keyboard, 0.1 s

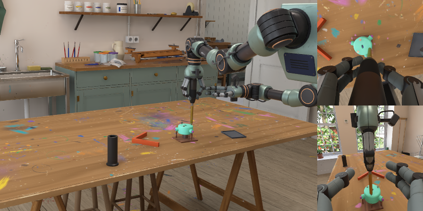R 257 334 1867, -96 1 -28, -28 -2 96, 57, tips 0 -37 145, 12 37 147, -12 37 147. L 168 348 1839, 0 100 1, 95 -1 33, 24, tips 0 21 145, 12 -21 146, -12 -21 147. Base. Camera 553, 1 21 98, 100 -3 0

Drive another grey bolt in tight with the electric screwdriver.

L> x15
